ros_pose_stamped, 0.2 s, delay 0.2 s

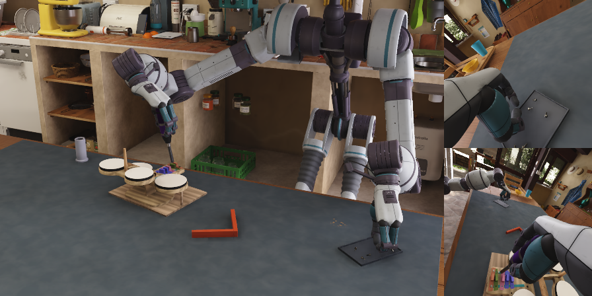R 641 -404 974, -8 18 -98, 48 87 12, 25, tips 22 35 153, 33 78 154, 9 82 154. L 753 330 789, 4 -2 -100, -88 -47 -3, 0, tips 24 -45 133, 27 -72 135, 8 -54 93. Base. Camera 2017 473 1547, -84 -41 -37, -44 90 0
right_pose: {position: {x: 0.6412, y: -0.4039, z: 0.9742}, orientation: {x: -0.245, y: -0.965, z: -0.076, w: 0.063}}
right_gripper: {position: 0.0245}
right_thumb: {thumb_x: 0.0216, thumb_y: 0.0350, thumb_z: 0.1530}
right_index: {index_x: 0.0334, index_y: 0.0781, index_z: 0.1542}
right_middle: {middle_x: 0.0086, middle_y: 0.0817, middle_z: 0.1538}
left_pose: {position: {x: 0.7529, y: 0.3297, z: 0.7885}, orientation: {x: -0.858, y: 0.513, z: -0.022, w: 0.003}}
left_gripper: {position: 0.0000}
left_thumb: {thumb_x: 0.0241, thumb_y: -0.0449, thumb_z: 0.1335}
left_index: {index_x: 0.0270, index_y: -0.0716, index_z: 0.1352}
left_middle: {middle_x: 0.0084, middle_y: -0.0543, middle_z: 0.0927}
base: {forward: 0.0000, left: 0.0000, turn_left: 0.000}

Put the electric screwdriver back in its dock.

right_pose: {position: {x: 0.6340, y: -0.4017, z: 0.9793}, orientation: {x: -0.408, y: -0.912, z: -0.047, w: 0.025}}
right_gripper: {position: 0.0096}
right_thumb: {thumb_x: 0.0226, thumb_y: 0.0571, thumb_z: 0.1460}
right_index: {index_x: 0.0323, index_y: 0.0692, index_z: 0.1511}
right_middle: {middle_x: 0.0084, middle_y: 0.0678, middle_z: 0.1488}
left_pose: {position: {x: 0.7527, y: 0.3300, z: 0.7886}, orientation: {x: -0.858, y: 0.513, z: -0.022, w: 0.003}}
left_thumb: {thumb_x: 0.0242, thumb_y: -0.0453, thumb_z: 0.1331}
left_index: {index_x: 0.0270, index_y: -0.0710, index_z: 0.1355}
left_middle: {middle_x: 0.0089, middle_y: -0.0549, middle_z: 0.0929}
base: {forward: -0.0002, left: 0.0000, turn_left: 0.000}
